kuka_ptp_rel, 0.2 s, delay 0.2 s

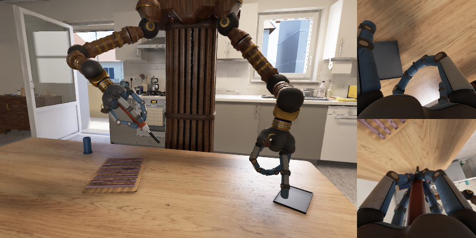R joints 59 68 -107 103 101 -48 -85, 622 -89 235, 1 70 -71, -47 63 62, 20, tips 0 -20 179, 20 -8 178, 8 20 176, -18 7 176. L joints 72 41 -86 86 51 -87 117, 624 404 64, 0 -18 -98, 27 -95 18, 0, tips 0 7 162, 126 0 171, 0 -8 162, -126 0 171. Torso joints 496. Base. Camera 1362 241 408, -96 -21 -20, -22 98 1

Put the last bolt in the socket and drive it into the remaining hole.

R: PTP_REL {A1 0.02, A2 -1.15, A3 0.89, A4 -1.19, A5 1.69, A6 -0.56, A7 -1.09}
R: GRIP(5.4)
L: PTP_REL {A1 -1.07, A2 0.40, A3 -0.12, A4 0.04, A5 3.23, A6 0.25, A7 -6.48}
